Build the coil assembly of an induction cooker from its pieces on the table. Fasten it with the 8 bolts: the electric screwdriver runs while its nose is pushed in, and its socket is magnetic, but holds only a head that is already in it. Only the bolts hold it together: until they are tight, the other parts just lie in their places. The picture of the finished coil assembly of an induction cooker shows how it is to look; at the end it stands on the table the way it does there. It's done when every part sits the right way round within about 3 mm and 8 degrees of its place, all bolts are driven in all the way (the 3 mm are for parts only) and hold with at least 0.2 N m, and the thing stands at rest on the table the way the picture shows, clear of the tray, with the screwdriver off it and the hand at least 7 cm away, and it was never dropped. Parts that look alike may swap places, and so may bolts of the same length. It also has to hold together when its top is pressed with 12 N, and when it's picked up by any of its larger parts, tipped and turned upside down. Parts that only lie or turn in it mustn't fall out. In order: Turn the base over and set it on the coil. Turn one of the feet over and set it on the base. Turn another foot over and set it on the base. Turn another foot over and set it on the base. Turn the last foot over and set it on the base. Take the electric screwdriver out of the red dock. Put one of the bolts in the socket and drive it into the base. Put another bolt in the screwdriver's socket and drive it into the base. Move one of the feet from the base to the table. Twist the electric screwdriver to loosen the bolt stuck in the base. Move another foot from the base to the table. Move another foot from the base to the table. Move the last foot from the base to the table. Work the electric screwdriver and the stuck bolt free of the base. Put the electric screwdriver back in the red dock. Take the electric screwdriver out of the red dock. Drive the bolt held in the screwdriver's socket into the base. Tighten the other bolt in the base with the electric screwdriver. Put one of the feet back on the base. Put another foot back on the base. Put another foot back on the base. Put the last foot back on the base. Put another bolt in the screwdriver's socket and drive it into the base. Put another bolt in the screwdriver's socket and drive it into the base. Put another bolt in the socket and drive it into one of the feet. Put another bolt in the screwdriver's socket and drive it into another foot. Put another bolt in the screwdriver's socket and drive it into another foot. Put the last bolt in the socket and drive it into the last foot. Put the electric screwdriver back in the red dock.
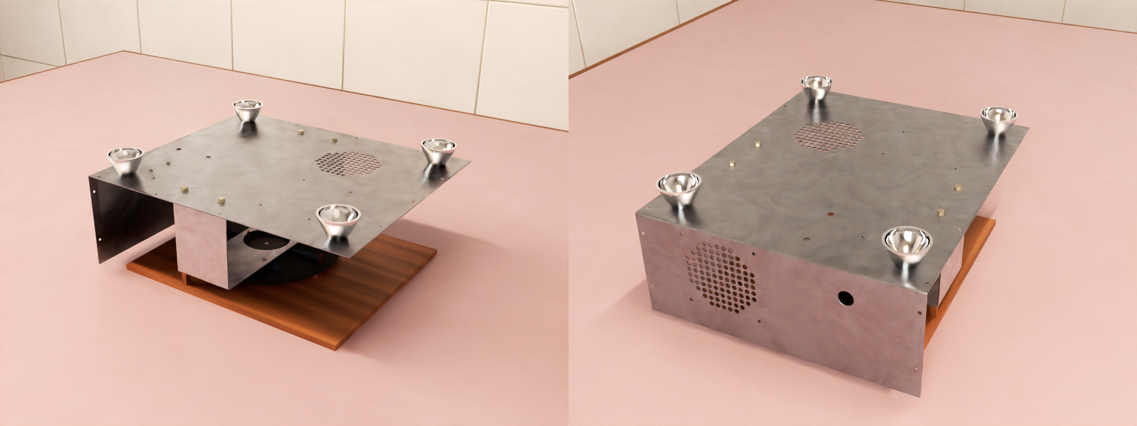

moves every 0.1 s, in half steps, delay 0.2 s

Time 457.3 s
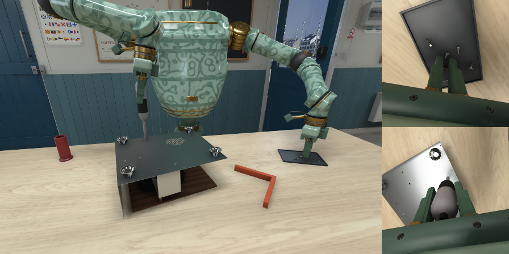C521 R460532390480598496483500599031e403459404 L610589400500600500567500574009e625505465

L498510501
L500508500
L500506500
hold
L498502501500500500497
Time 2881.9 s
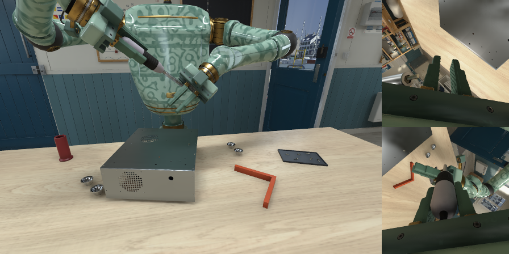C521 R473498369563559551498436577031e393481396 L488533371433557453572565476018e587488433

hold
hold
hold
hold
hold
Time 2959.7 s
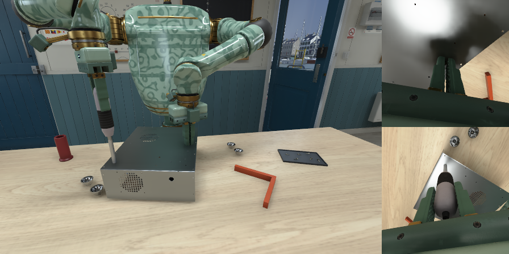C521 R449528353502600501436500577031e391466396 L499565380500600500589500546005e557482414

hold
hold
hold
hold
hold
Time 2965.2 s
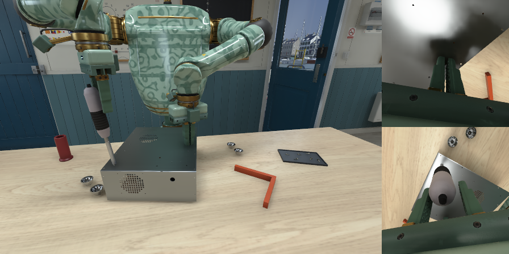C521 R450528353499600503436497577044e393466395 L499565380500600500589500546005e557482414

hold
hold
hold
hold
hold
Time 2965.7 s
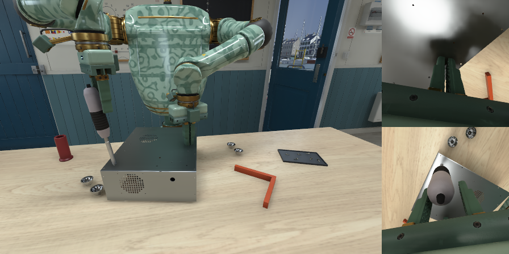C521 R450528353499600503436497577044e393466395 L499565380500600500589500546005e557482414

hold
hold
hold
hold
hold
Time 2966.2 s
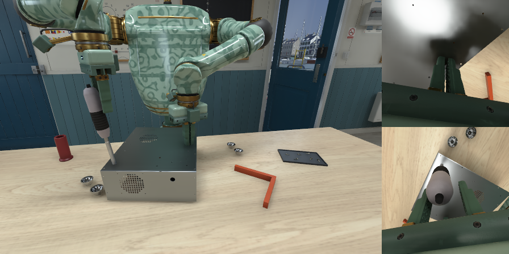C521 R450528353499600503436497577044e393466395 L499565380500600500589500546005e557482414

hold
hold
hold
hold
hold
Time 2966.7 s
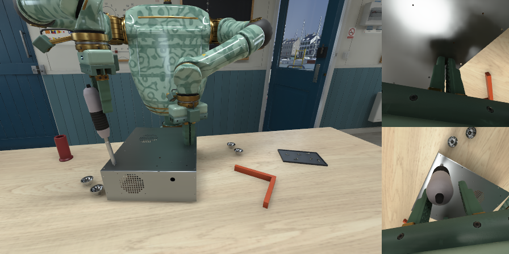C521 R450528353499600503436497577044e393466395 L499565380500600500589500546005e557482414

hold
hold
hold
hold
hold
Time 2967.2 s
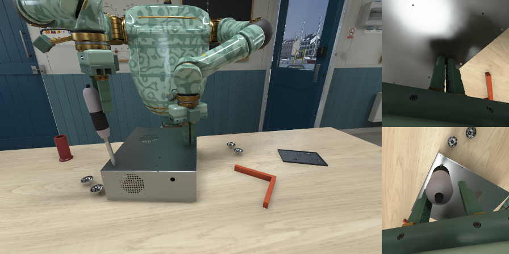C521 R450528353499600503436497577044e393466395 L499565380500600500589500546005e557482414

hold
hold
hold
hold
L500512500
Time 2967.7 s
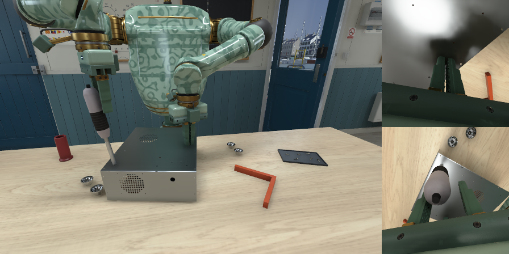C521 R450528353499600503436497577044e393466395 L499565380500600500589500546005e557482414

L501512502
L501514502
hold
hold
hold
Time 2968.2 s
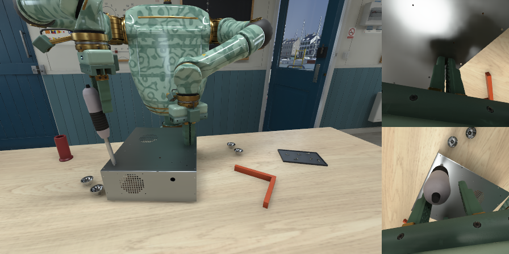C521 R450528353499600503436497577044e393466395 L499565380500600499589500546005e557482414

hold
hold
hold
hold
hold
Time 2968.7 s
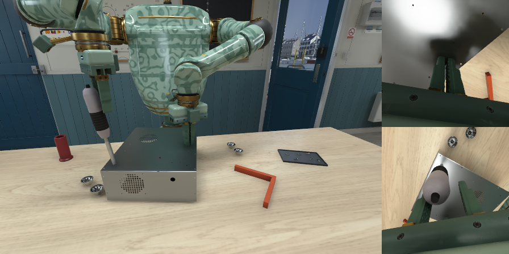C521 R450528353499600503436497577044e393466395 L499565380500600499589500546005e557482414

hold
hold
hold
hold
hold
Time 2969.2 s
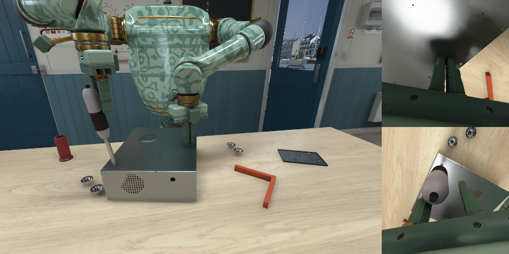C521 R450528353499600503436497577044e393466395 L499565380500600499589500546005e557482414

hold
hold
hold
hold
hold
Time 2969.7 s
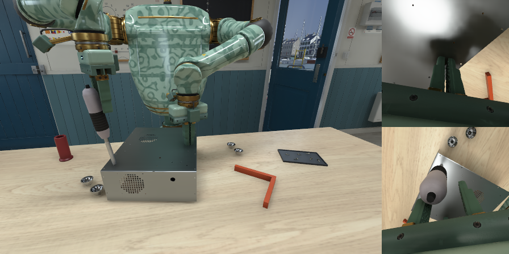C521 R450528353499600503436497577044e393466395 L499565380500600499589500546005e557482414

hold
hold
hold
hold
hold
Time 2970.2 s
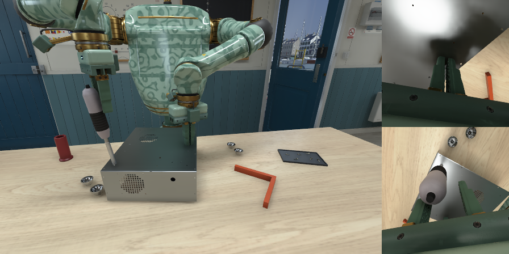C521 R450528353499600503436497577044e393466395 L499565380500600499589500546005e557482414

hold
hold
hold
hold
hold
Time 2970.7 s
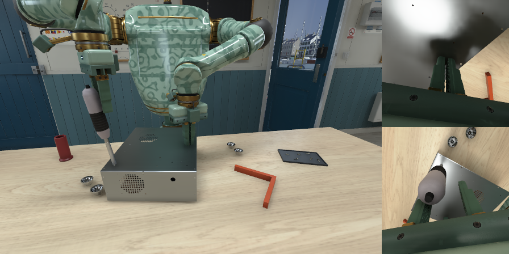C521 R450528353499600503436497577044e393466395 L499565380500600499589500546005e557482414

hold
hold
hold
hold
hold
